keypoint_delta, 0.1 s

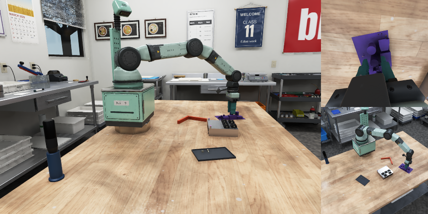R 444 329 1306, 0 100 0, 7 0 -100, 35. Camera 372, 0 22 98, 100 2 0

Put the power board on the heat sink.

R500503499
